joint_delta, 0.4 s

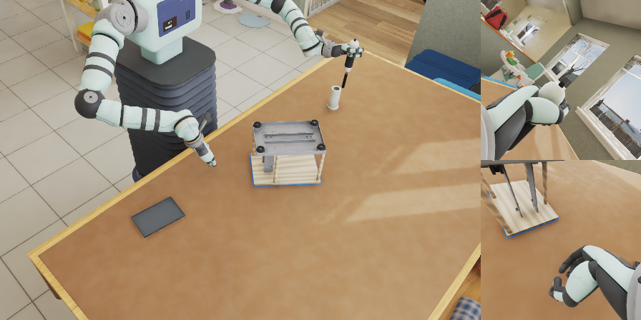R joints 39 63 -58 104 76 -62 97, 436 -221 807, -29 50 -82, 84 -28 -46, 3, tips 15 28 91, 15 51 91, 5 37 62. L joints 45 55 -47 87 129 53 1, 682 313 1062, 88 -46 8, -46 -89 -3, 0, tips 30 -55 86, 16 -30 59, 5 -29 59. Torso joints 279. Base. Camera 1185 -976 1892, -44 54 -72, 77 64 1

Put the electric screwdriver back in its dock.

R500500500499500500499499t500500500i500500500m500500500 L437543515540460466567500t498492495i501492482m500490488 B500500500
